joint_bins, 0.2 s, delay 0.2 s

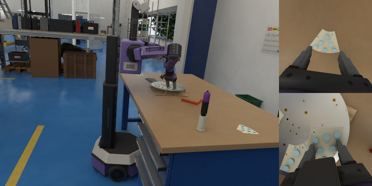R joints 105 34 61 126 -92 -63 72, 405 -31 69, 24 23 -94, 68 -73 0, 59. L joints 120 75 41 64 -48 -90 -3, 468 639 94, 0 -1 -100, 23 97 0, 72. Torso joints 694. Base. Camera 53 -1746 523, 5 95 -29, 100 -2 8

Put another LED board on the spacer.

141 141 127 135 144 121 129 161 119 124 126 124 131 139 121 195 128 128 128 128
